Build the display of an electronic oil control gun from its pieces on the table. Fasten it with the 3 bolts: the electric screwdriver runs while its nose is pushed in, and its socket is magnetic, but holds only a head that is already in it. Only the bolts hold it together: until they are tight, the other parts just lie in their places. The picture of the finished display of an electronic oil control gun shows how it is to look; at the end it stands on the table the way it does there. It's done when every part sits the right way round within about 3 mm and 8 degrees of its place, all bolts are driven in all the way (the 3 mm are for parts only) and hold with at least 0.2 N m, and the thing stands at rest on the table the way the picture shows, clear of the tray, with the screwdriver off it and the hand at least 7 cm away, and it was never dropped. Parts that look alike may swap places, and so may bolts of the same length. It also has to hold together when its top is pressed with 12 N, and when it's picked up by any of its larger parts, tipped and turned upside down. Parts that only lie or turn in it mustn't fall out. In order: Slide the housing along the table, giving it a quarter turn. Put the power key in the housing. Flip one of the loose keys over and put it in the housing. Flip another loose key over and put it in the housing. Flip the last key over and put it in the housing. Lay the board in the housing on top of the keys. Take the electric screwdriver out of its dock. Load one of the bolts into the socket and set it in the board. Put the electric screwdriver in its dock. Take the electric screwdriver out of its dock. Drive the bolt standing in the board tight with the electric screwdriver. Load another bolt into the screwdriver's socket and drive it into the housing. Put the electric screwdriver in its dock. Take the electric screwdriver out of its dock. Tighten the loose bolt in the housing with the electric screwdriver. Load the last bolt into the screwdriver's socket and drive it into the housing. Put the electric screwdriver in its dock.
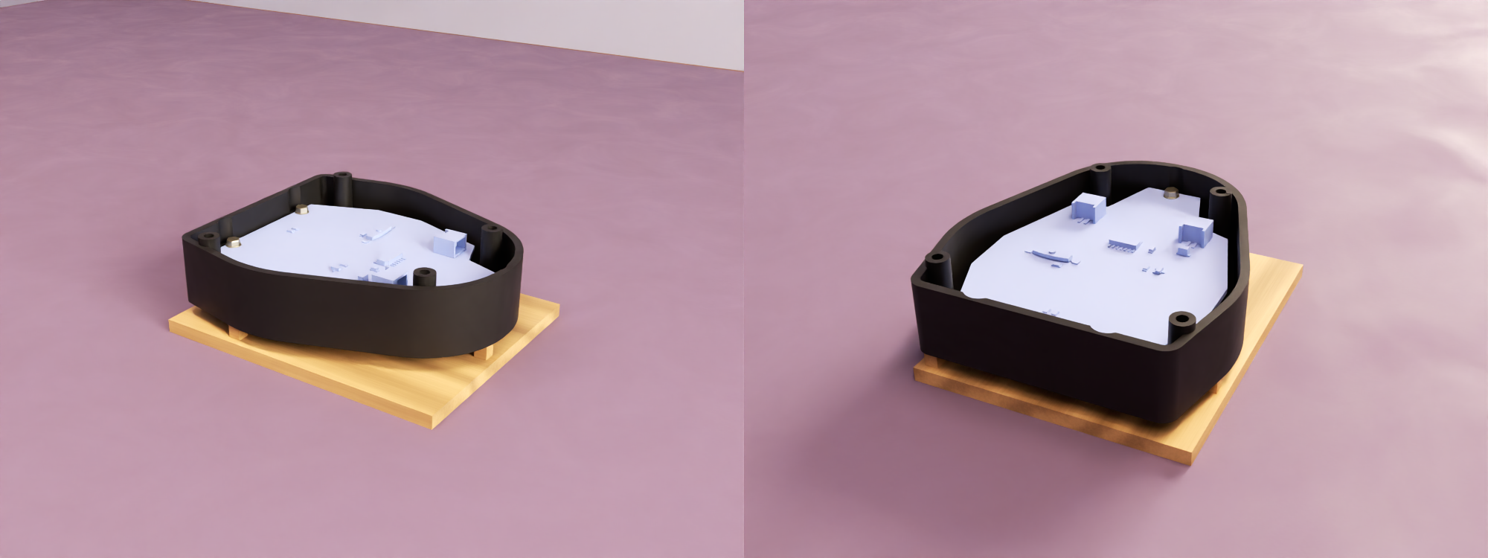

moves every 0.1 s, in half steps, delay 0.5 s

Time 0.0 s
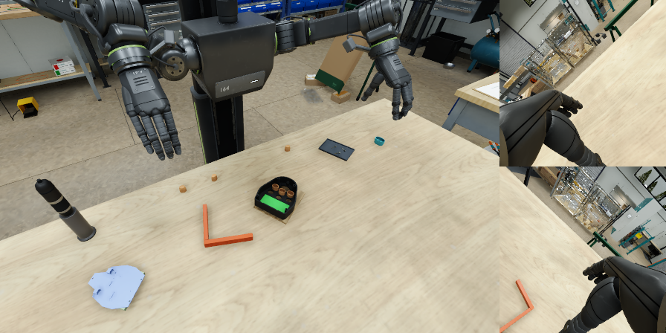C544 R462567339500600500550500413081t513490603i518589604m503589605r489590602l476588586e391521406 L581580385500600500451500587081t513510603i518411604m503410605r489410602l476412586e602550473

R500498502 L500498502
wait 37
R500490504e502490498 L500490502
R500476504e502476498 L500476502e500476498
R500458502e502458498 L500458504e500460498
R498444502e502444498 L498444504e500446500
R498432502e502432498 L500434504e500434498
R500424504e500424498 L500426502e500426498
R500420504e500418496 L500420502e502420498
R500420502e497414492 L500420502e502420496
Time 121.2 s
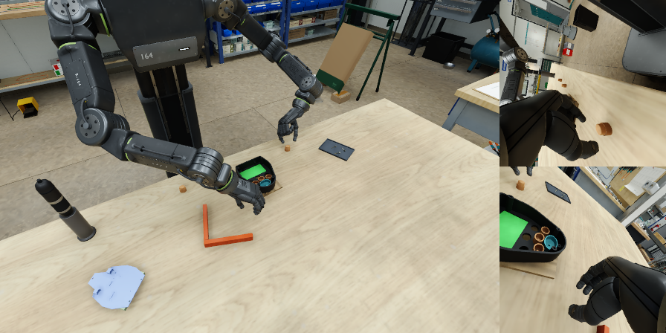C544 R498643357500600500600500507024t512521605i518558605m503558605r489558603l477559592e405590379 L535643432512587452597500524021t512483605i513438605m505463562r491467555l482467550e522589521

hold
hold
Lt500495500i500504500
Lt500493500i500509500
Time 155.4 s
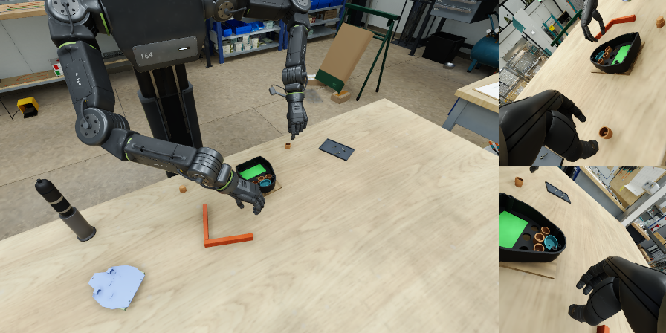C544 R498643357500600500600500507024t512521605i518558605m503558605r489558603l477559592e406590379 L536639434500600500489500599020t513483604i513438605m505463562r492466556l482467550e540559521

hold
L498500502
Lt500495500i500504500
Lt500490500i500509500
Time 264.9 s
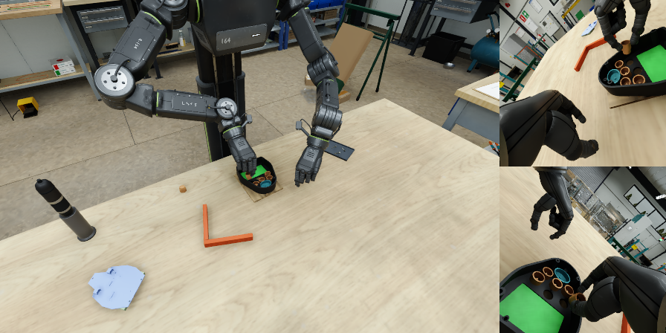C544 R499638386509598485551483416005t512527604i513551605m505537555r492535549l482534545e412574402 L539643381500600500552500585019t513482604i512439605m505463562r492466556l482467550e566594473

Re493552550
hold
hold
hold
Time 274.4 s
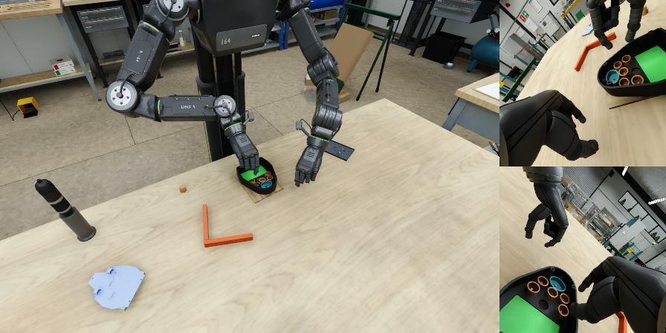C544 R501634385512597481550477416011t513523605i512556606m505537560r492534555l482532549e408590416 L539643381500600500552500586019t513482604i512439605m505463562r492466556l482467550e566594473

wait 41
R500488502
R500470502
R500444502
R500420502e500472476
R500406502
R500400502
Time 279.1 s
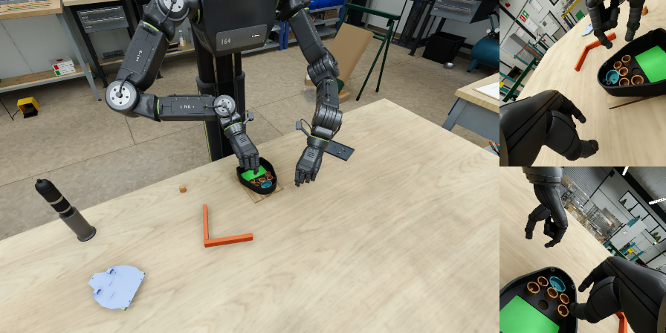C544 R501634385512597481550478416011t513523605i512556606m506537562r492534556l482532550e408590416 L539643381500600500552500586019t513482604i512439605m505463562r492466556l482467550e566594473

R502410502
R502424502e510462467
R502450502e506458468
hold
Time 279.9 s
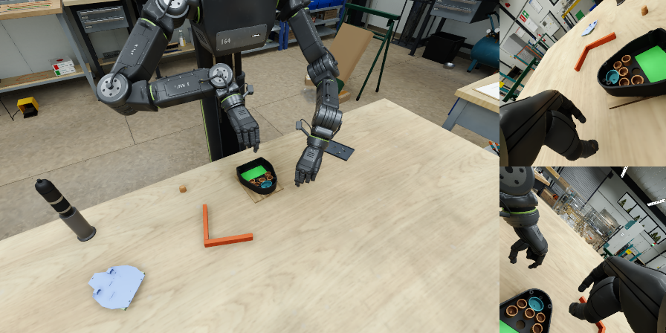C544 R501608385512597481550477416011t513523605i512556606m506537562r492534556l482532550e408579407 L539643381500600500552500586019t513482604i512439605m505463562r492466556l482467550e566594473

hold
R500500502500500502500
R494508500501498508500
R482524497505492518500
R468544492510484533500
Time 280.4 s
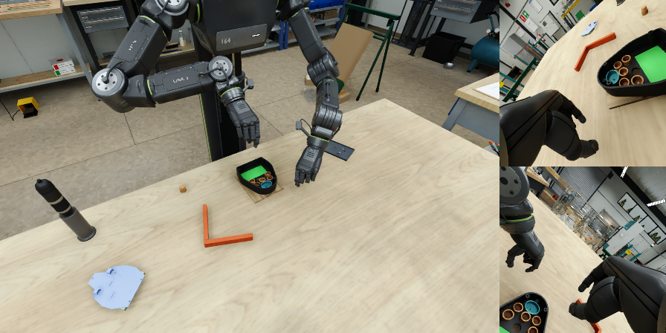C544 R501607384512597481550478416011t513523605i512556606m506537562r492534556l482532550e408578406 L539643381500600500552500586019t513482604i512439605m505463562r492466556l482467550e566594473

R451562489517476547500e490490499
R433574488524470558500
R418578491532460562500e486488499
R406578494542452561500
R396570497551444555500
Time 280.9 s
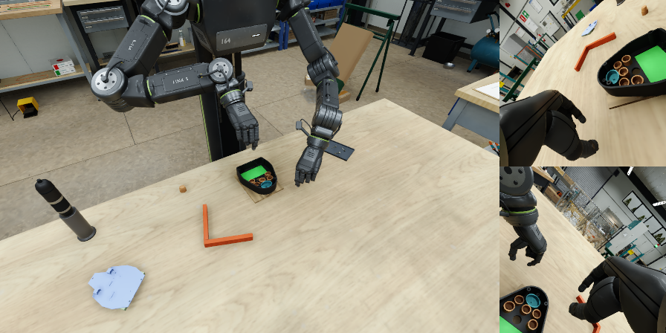C544 R498611384503599484556485418011t513523605i512556606m506537562r492534556l482532550e408577406 L539643381500600500552500586019t513482604i512439605m505463562r492466556l482467550e566594473

R394560499559440546500
R394546501564438530500
R402532502567438512500
R412516500565440494500
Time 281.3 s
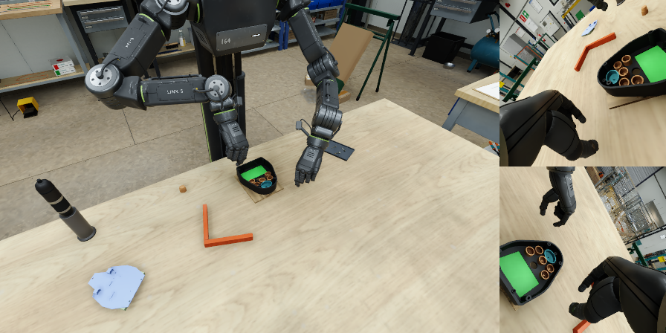C544 R483625382468595498572523434011t513523605i512556606m506537562r492534556l482532550e405574406 L539643381500600500552500585019t513482604i512439605m505463562r492466556l482467550e566594473

R424504495558446476500
R437494490549454461500e482478505
R449488483537462450500
R459482477526470446500e484478503
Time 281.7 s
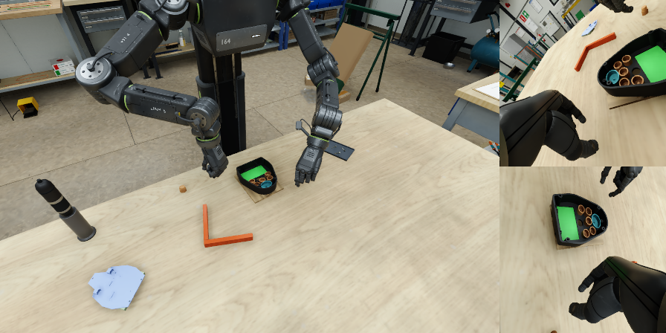C544 R463634382446583515580556480011t513523605i512556606m506537562r492534556l482532550e401570406 L539643381500600500552500586019t513482604i512439605m505463562r492466556l482467550e566594473

R470480472513476447500
R476478470505484450500e490484501
R484480475501488458500
R487484479498494468500
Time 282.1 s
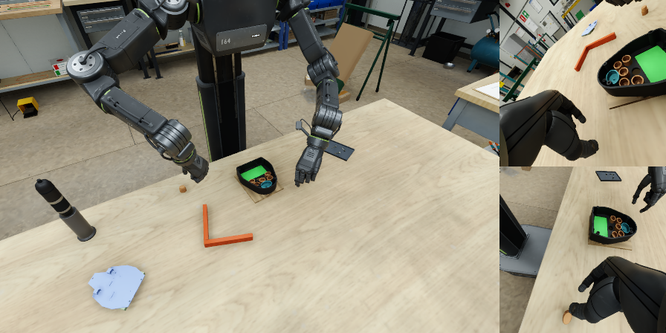C544 R451634381456586527590539522011t513523605i512556606m506537562r492534556l482532550e396566408 L539643381500600500552500586019t513482604i512439605m505463562r492466556l482467550e566594473

R493490488497496480500
R496494494
hold
hold
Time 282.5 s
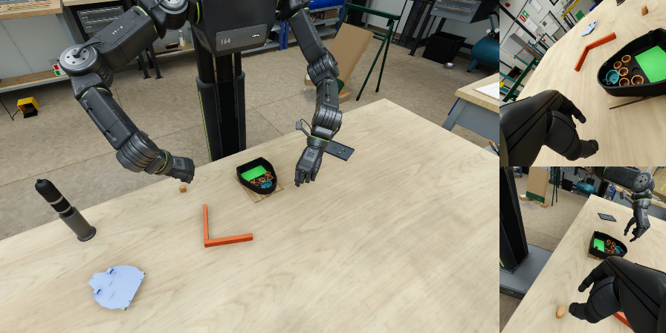C544 R447631375482594529594508534011t513523605i512556606m506537562r492534556l482532550e394563408 L539643381500600500552500586019t513482604i512439605m505463562r492466556l482467550e566594473

hold
hold
R500498504
hold
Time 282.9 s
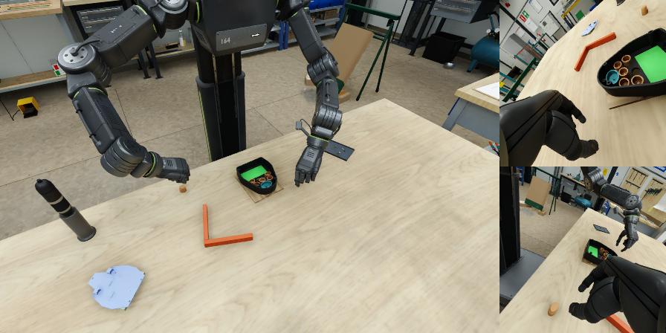C544 R447630373490596528593500536011t513523605i512556606m506537562r492534556l482532550e393563409 L539643381500600500552500586019t513482604i512439605m505463562r492466556l482467550e566594473

hold
Ri500499500
R502506502t500495500i500505500
R502518504t500493500i500507500
R502534504
R500548504
R500552504498502500500e516520495
R500546504
R502530504
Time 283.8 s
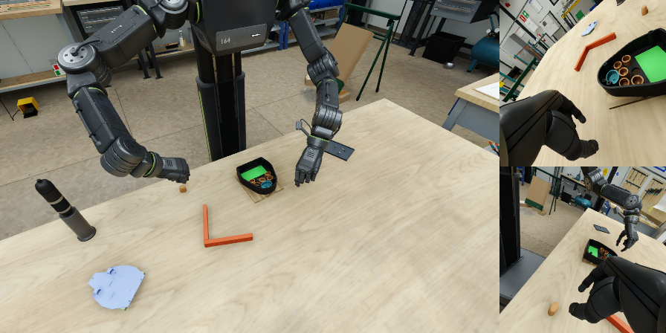C544 R447631373490596528593500536014t512521605i512558606m506537562r492534556l482532550e394564409 L539643381500600500552500586019t513482604i512439605m505463562r492466556l482467550e566594473

R502514504
hold
hold
hold
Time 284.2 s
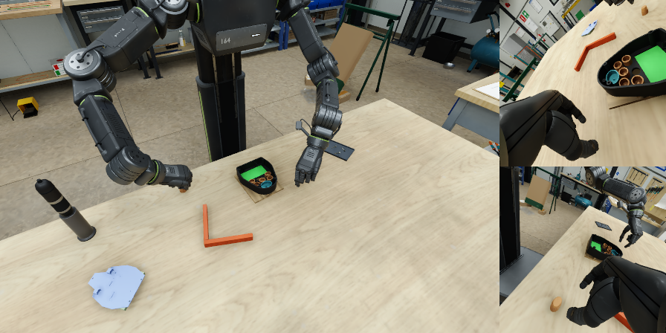C544 R447639374490596528593500535021t512517605i512563606m506537562r492534556l482532550e396567408 L539643381500600500552500586019t513482604i512439605m505463562r492466556l482467550e566594473

R500498502
hold
hold
hold
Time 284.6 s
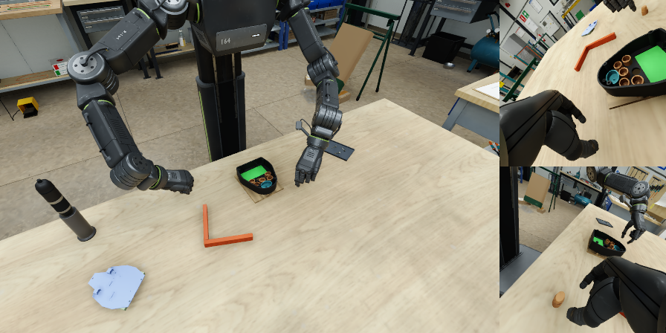C544 R447642374490596527594500535021t512517605i512563606m506537562r492534556l482532550e397568408 L539643381500600500552500586019t513482604i512439605m505463562r492466556l482467550e566594473

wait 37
R500500506
R495506514
R490514523500502500500
R486520533500504500500
R484524535500506500500
R488522525
R493522516
R497520508
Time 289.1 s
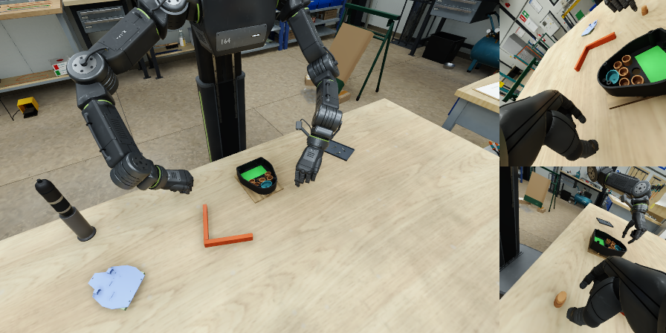C544 R446644375490596527594500535021t512517605i512563606m506537562r492534556l482532550e396568409 L539643381500600500552500586019t513482604i512439605m505463562r492466556l482467550e566594473

R500516504
R502510502
hold
hold
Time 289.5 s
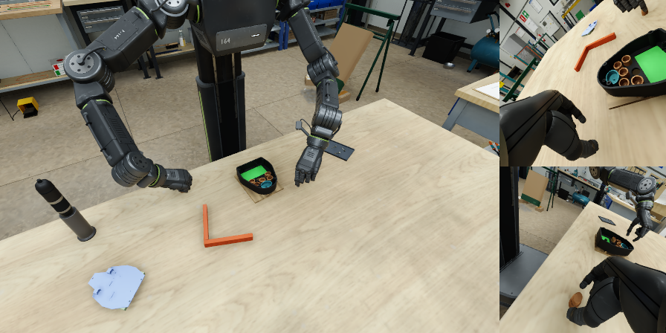C544 R444648380491596527595500533021t512517605i512563606m506537562r492534556l482532550e393568411 L539643381500600500552500586019t513482604i512439605m505463562r492466556l482467550e566594473

R500498504t500506500i500494500
Ri500489500
Rt500506500i500493500
Rt500506500i501493500
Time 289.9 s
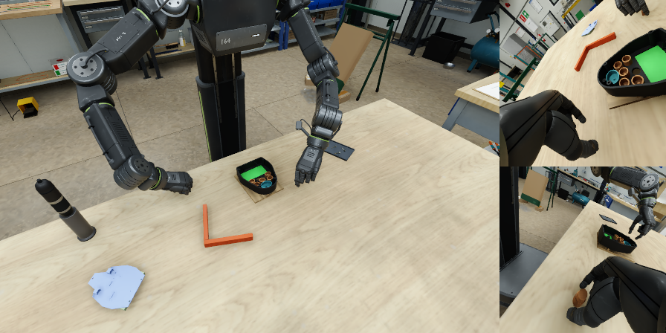C544 R444650380491596527595500532021t512517605i512563606m506537562r492534556l482532550e394570411 L539643381500600500552500586019t513482604i512439605m505463562r492466556l482467550e566594473

Rt500505500
Rt500505500
Rt500505498i500494498
Rt500506498i500493498m500500498r500500498l500500498
Rt500504498i501494498m500500497l501500498
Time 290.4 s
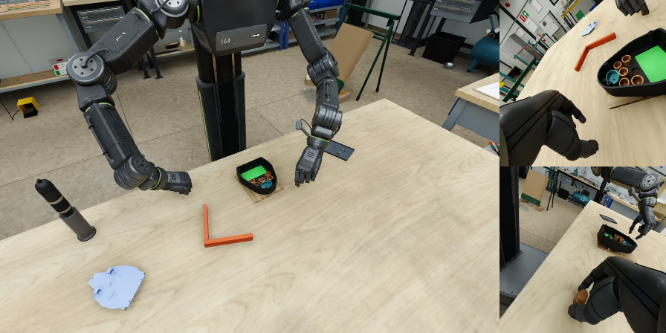C544 R444650380491596527595500532011t513522605i513554606m506537562r492534556l482532550e394569411 L539643381500600500552500586019t513482604i512439605m505463562r492466556l482467550e566594473

Rt500506498i501494498r500500497
Rm500500497l501501498
Rr500500498
Rt501506499m500500497r500500498l500500498
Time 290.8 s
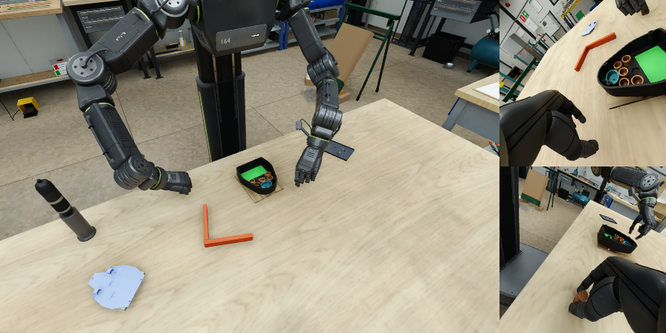C544 R444650380491596527595500532008t513524605i513552606m506537562r492534555l482532550e394569411 L539643381500600500552500586019t513482604i512439605m505463562r492466556l482467550e566594473

Rl500500498
Rr500501498
Rl500501499
Ri501494498
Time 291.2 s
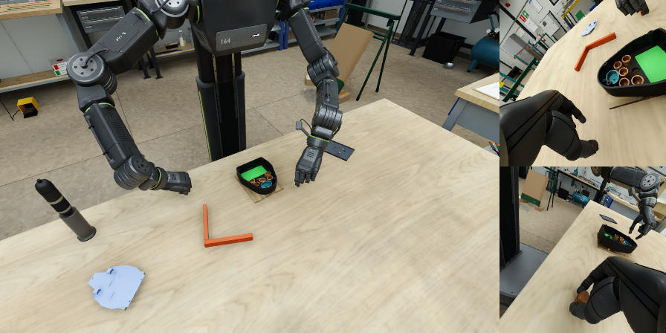C544 R444650380491596527595500532007t512524604i513551605m506537558r492534552l483533547e394569411 L539643381500600500552500586019t513482604i512439605m505463562r492466556l482467550e566594473

R500490502498500498500
R500482502494500498500
R500482504484502495500
R500486506473502490500
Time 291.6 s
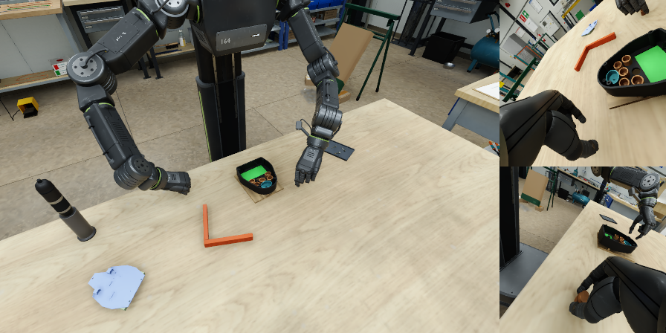C544 R444650380491596527595500532007t513524604i513551605m506537556r492535550l482533545e394569411 L539643381500600500552500586019t513482604i512439605m505463562r492466556l482467550e566594473

R497490508465500488500
R497490510461500487500
R499492510461500485500
R499494508461500485500
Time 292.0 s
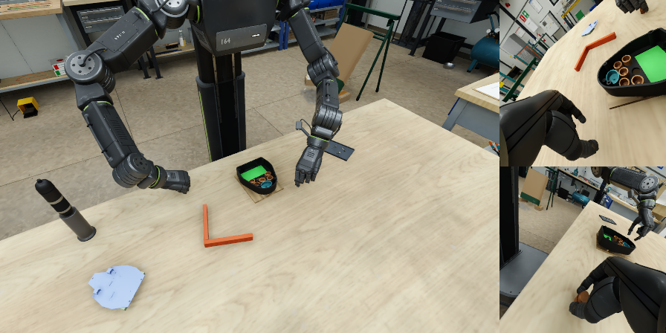C544 R444649380492597524595500532007t513524604i513551605m506537556r492535550l482534545e392567412 L539643381500600500552500586019t513482604i512439605m505463562r492466556l482467550e566594473

R497494508461500485500
R497496508459500485500
R497498510459500485500
R499500510461500485500t501506498
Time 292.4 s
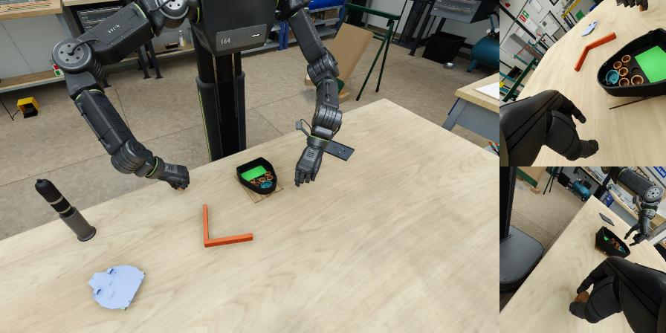C544 R443647380500600501595500532007t513525604i513551605m506537556r492535550l482534545e384561417 L539643381500600500552500586019t513482604i512439605m505463562r492466556l482467550e566594473

R499502508461500487500
R499504508461500487500
R501506508465500488500
R499506508469500490500t500505499
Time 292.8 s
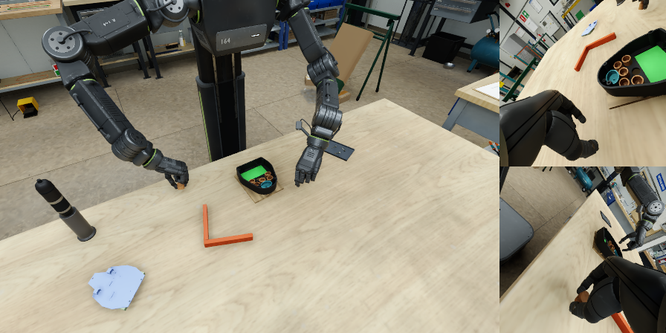C544 R443647381509597476595499532006t513525604i513550605m506537556r492535550l482534545e379555421 L539643381500600500552500586019t513482604i512439605m505463562r492466556l482467550e566594473

R502504506472498492500
R498504506472500492500
R496506506467500490500e477568583
R492508505467502490500i500495499
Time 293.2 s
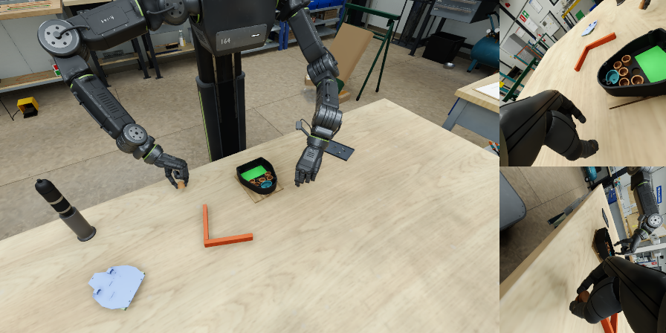C544 R444647381516588455595499532006t513526604i513550605m506537556r492535550l482534545e377553424 L539643381500600500552500586019t513482604i512439605m505463562r492466556l482467550e566594473

R490508503472502492500
R496510504482502495500i500499500
R500512502t500501500e504536532
R502496502502500500500e501492490
